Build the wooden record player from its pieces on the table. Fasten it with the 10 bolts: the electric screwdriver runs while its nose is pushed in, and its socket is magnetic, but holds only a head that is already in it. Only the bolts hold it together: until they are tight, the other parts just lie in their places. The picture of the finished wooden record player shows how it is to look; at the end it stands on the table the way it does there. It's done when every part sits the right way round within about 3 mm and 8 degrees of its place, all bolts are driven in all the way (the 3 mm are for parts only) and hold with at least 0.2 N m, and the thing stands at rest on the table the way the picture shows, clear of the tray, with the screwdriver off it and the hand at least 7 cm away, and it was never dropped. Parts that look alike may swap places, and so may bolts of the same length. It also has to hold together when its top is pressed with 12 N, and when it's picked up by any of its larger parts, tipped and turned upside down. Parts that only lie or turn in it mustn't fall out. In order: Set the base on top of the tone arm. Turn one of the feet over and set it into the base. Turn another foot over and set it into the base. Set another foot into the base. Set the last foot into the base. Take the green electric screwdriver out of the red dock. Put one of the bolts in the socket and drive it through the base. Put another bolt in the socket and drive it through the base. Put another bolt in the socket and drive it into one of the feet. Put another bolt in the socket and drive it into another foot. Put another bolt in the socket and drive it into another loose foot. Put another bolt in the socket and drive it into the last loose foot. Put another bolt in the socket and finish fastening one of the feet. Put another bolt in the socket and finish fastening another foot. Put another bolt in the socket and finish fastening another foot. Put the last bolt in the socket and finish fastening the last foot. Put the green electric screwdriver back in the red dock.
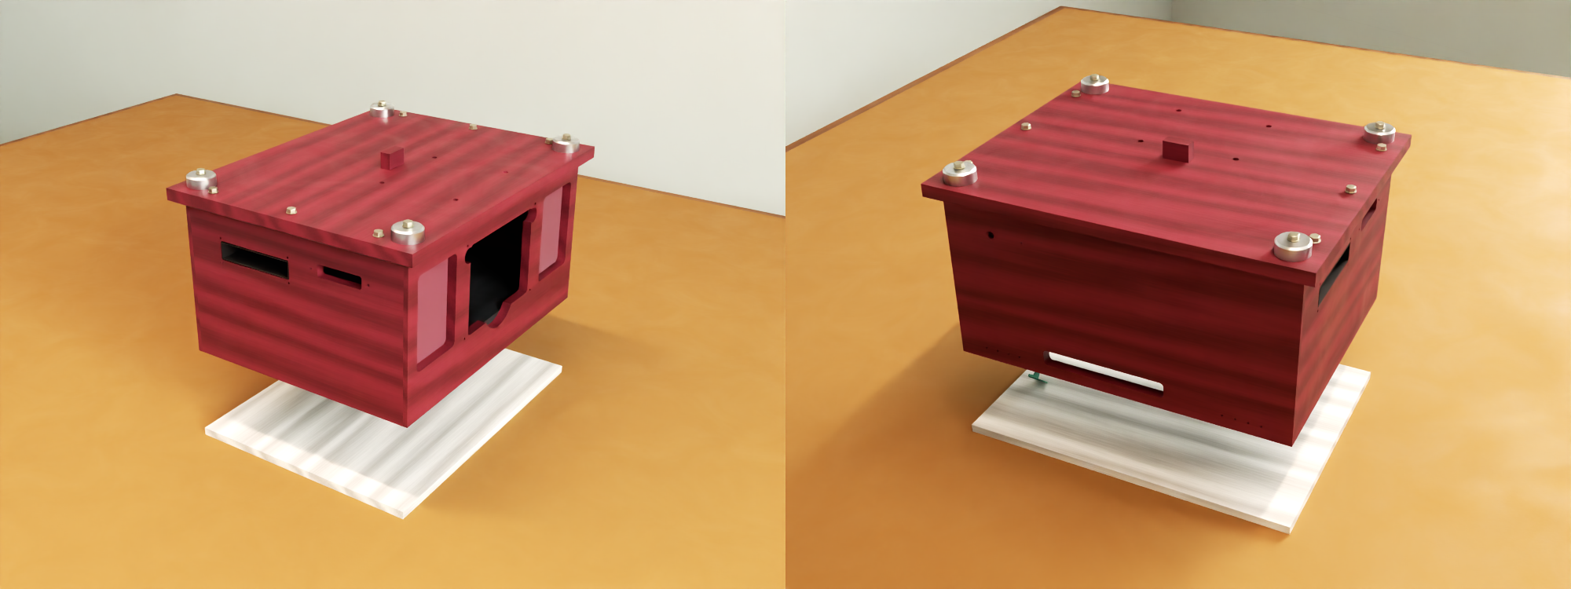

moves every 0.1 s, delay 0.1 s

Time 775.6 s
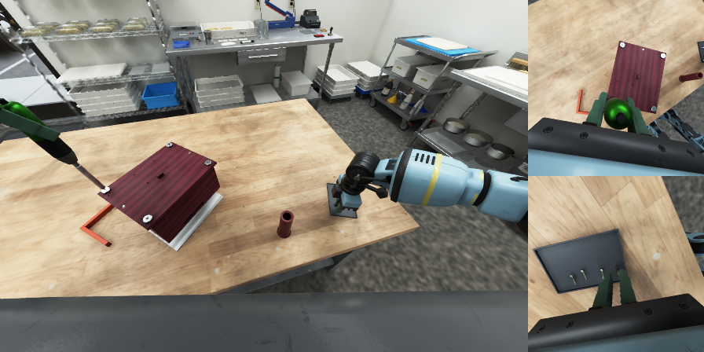C550 R562645332501600500487500401013e614563283 L391555323521590537587499451033e356559251

hold
L500499500
hold
L500500500
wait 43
L500501500
L500503500
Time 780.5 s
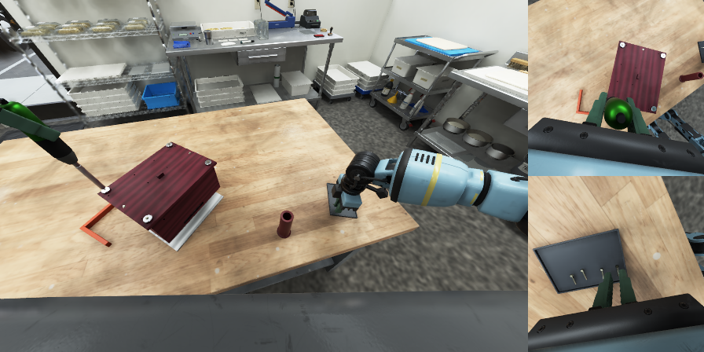C550 R562645332501600500487500401013e614563283 L391555323521590538587500451033e356559251

L500504500
L500504500
L500504500
L500504500
